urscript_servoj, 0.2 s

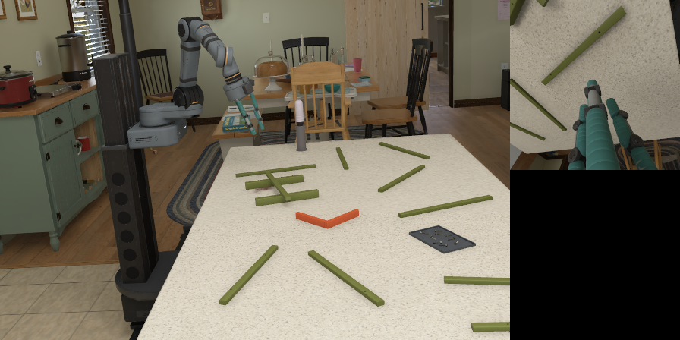R joints 10 39 10 115 7 56 -1, 500 -227 163, 31 7 -95, -92 -23 -31, 36. Torso joints 652. Base. Camera 715 -2474 631, -10 96 -27, 99 8 -8
servoj([0.1727, 0.6748, 0.1660, 2.0099, 0.1178, 0.9832, -0.0163])
rq_move(183)
set_torso([0.652])
set_base([0.000, 0.000, 0.0000])

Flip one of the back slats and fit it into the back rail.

servoj([0.2774, 0.7258, 0.1692, 2.1349, 0.3217, 0.9096, -0.3049])
